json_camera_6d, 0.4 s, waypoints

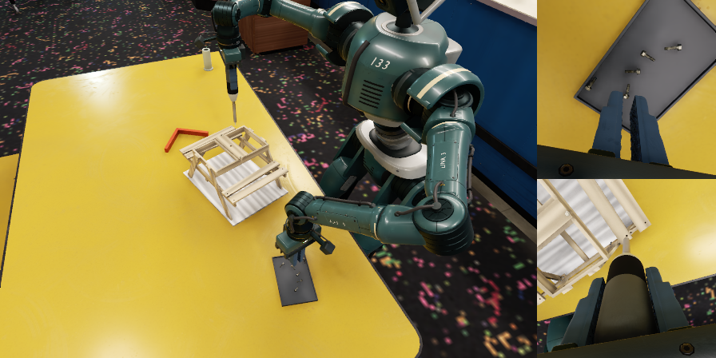R -115 -306 1132, 0 71 70, -28 -67 68, 36. L 75 214 963, -1 71 70, -82 40 -41, 9. Base. Camera 885, 0 -71 -70
{"right": {"position": [-0.115, -0.306, 1.132], "rotation": [-0.959, 0.199, -0.201, -0.283, -0.672, 0.684], "gripper": 0.036}, "left": {"position": [0.075, 0.214, 0.963], "rotation": [0.573, 0.577, -0.582, -0.820, 0.398, -0.411], "gripper": 0.009}, "base": [0.000, 0.000, 0.000]}

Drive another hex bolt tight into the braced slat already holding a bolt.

{"right": {"position": [-0.115, -0.298, 1.141], "rotation": [-0.959, 0.197, -0.202, -0.282, -0.671, 0.686], "gripper": 0.000}, "left": {"position": [0.074, 0.215, 0.963], "rotation": [0.574, 0.576, -0.582, -0.819, 0.401, -0.411], "gripper": 0.010}, "base": [0.000, 0.000, 0.000]}
